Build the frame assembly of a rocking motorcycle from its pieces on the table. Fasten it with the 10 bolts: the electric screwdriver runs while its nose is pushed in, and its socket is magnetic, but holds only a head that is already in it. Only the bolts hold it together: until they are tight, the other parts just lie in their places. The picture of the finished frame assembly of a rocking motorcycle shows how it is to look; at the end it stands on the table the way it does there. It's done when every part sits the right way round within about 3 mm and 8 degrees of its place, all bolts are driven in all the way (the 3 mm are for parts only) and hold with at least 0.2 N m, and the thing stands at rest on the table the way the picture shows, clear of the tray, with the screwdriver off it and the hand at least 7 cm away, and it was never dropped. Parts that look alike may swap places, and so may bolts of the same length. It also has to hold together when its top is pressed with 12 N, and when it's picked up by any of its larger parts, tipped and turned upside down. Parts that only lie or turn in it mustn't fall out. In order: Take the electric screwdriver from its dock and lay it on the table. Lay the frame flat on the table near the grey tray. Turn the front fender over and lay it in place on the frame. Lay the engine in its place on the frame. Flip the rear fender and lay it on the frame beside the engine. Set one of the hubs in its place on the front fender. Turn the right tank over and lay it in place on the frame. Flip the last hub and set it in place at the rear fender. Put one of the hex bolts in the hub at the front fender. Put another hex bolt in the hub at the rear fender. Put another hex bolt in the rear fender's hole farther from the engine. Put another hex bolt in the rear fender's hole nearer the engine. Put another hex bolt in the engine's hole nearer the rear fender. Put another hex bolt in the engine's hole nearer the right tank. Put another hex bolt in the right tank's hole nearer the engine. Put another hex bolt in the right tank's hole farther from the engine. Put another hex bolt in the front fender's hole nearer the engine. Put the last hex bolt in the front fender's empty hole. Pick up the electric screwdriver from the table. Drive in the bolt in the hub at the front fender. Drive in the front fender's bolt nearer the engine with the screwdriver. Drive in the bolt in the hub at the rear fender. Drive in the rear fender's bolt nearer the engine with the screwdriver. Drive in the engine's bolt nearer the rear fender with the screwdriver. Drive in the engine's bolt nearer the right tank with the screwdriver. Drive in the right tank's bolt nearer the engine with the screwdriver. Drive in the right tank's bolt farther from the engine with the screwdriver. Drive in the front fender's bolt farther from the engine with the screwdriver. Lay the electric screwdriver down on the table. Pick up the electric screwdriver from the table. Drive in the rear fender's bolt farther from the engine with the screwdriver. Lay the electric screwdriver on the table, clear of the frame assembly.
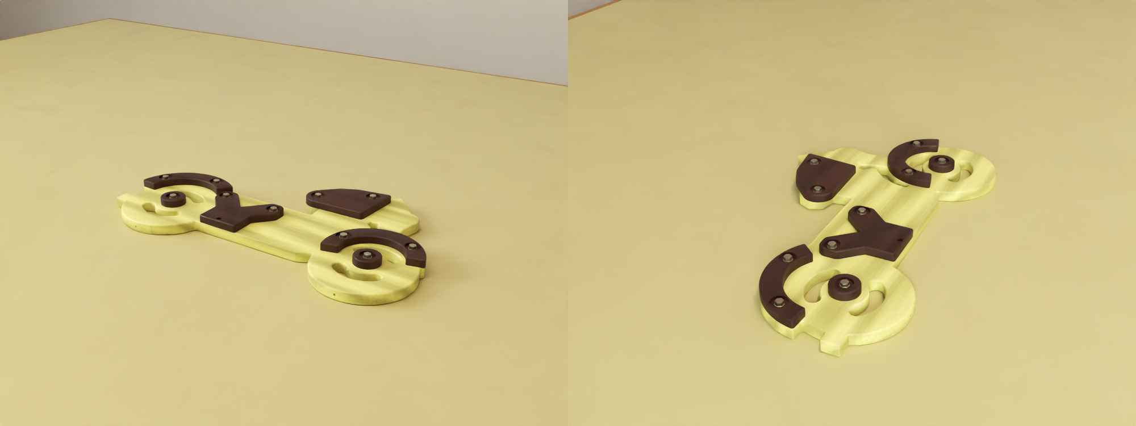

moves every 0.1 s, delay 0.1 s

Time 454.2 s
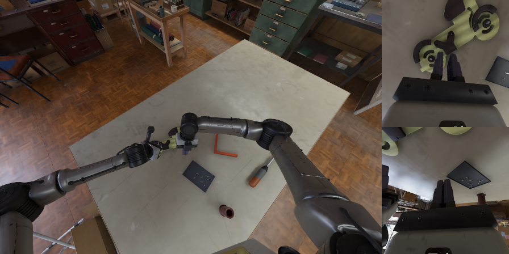C562 R494658298485592464598519507002e580614301 L459662307522583551591502458013e382600242 E484562

R495490511491521489500 L530478485514494495500
R498494507494515491500 L530479486514494494500
R499497503496509495500 L531479485515495494500e514524498
R500499501 L531479485515495494500
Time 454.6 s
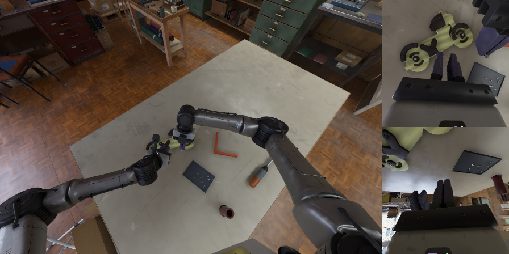C562 R492654302487589457598503478002e576613303 L472653300523569569594502466013e385610239 E484562

L530480486514495494500
R500500500500500500500 L528483487513496495500
R500500500 L525487492511497496500
L519494501508498497500
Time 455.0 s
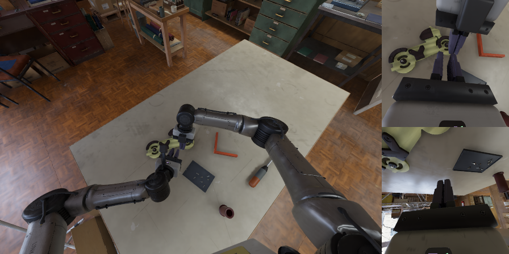C562 R492654302487589456597502476002e576613303 L484645294523552582596501472013e393621239 E484562

L512500508504498498500e513507507
L506503510502499499500
L503503508
L501502504
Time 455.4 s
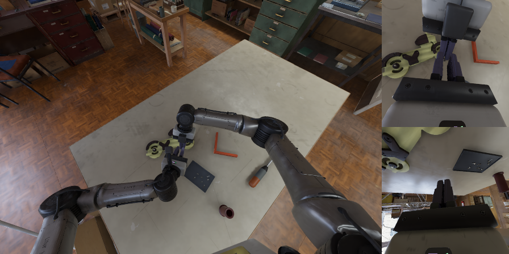C562 R492654302487589456597502476002e576613303 L489645298523546586597500474013e399625241 E484562

hold
hold
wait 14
L501501501
L501501503
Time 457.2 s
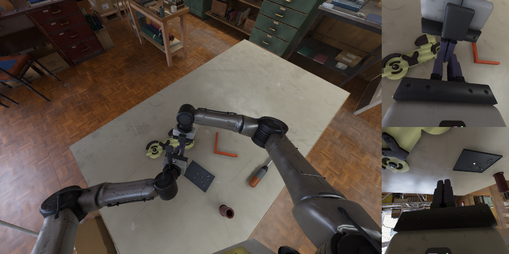C562 R492654302487589456597502476002e576613303 L489645298523546586597500474013e399625242 E484562

L501501504
L501501505499500501500
L501501505
L502501505
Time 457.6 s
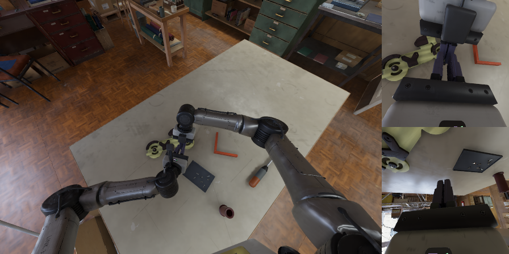C562 R492654302487589456597502476002e576613303 L490645300522547585597501474013e400625242 E484562

L501501504
hold
hold
L500500500500500500487
hold
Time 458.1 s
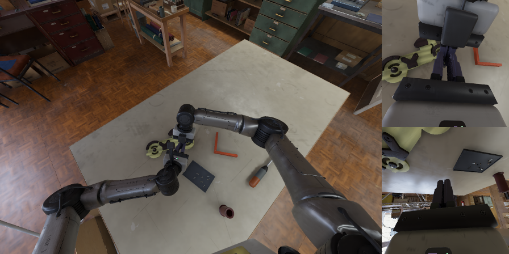C562 R492654302487589456597502476002e576613303 L490646301522547585597501474013e400625243 E484562

hold
hold
hold
hold
hold
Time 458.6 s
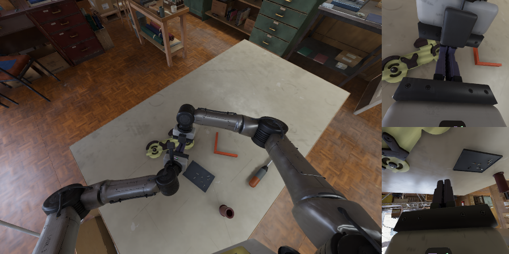C562 R492654302487589456597502476002e576613303 L490646301522547585597500474006e400625243 E484562

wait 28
R500500500500500500514
R500500500500500500508
hold
hold
hold
hold
R501498502
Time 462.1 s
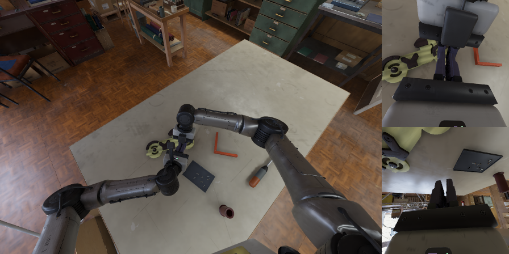C562 R492654302487589456597502476009e576613303 L490646301522547585597501474006e400625243 E484562

R501494505
R505490509500500500504 L498501500
R515487514 L493503502498499501500
R526486518500500500511 L484508505494499501500
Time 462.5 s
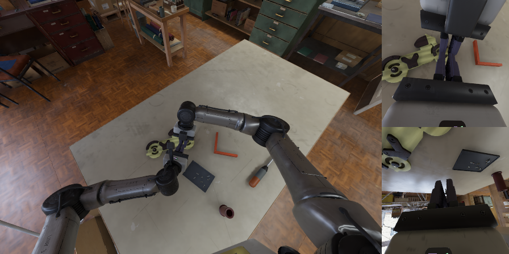C562 R495650306487589456597503476009e578610304 L489646301522548585597501475006e400625243 E484562

R537489518 L473513510489499502500e481482498
R543493517500500500513 L462517513486498502500
R546494516 L456520514484498503500
R547494515500500499503 L454522513483498503500e477475496
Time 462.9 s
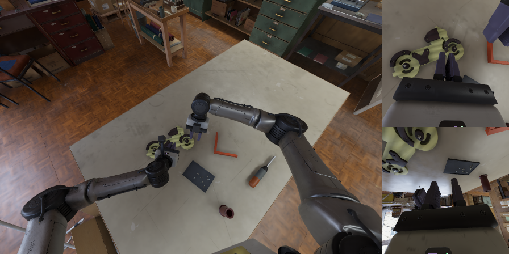C562 R510647312487589456597503476027e588607303 L476652306519562577597499477006e393619241 E484562

R549495515 L453521514483497503500
R550495515e536487490 L452521516483497503500
R548495514 L453520516483498503500
R547494513 L455519515484498503500
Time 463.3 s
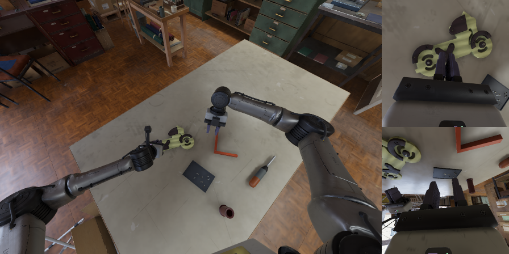C562 R534644319487589457597502476030e607601298 L454663313512581557598498481006e383607240 E484562

R543494512 L458518513485497503500
R537495510 L465518509487498503500
R526497507 L477517506491499502500e501494505
R513500503500499501500 L488516503495499501500
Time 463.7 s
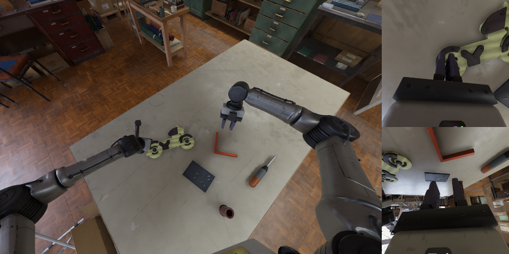C562 R549642323487589456597502476030e617598293 L439670317508591541599499484006e382602241 E484562

R501503497502496502500 L495514501
R490508489505492504500 L499511499
R481514479509486508500
R474519472512481510500
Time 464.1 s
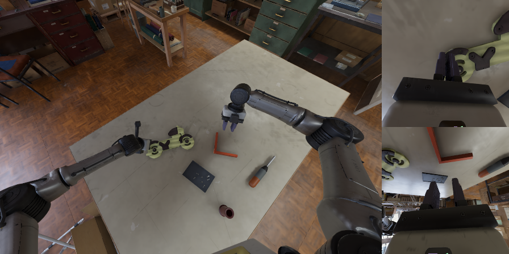C562 R547645321487591460599508485030e618599292 L438675317508592540599499485006e383604242 E484562

R471521466514478510500e500511496 L500500500
R469522465515476509500
R469524465516476509500
R468524465516476508500
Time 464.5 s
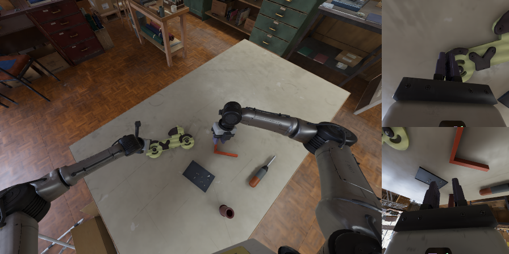C562 R533655306484596477594522526030e616605290 L438674317508591540599499485006e383603242 E484562

R468524465516475507500
R468522466516475506500
R469522465517475505500
R470521465516476504500
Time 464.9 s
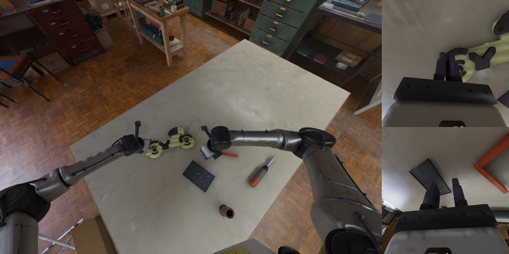C562 R520665292481598495576518563030e609614290 L438674317507591540599499485006e383603242 E484562

R471521467516477503500
R474522471515479501500
R479521479512484500500
R486520487508489500500
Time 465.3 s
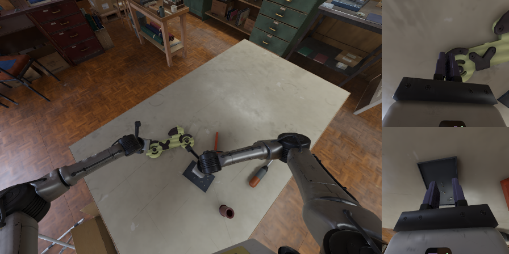C562 R509673281478597508554505584030e600621290 L438674317507591540599499485006e383603242 E484562

R495518494
R500514498
R501507501
hold
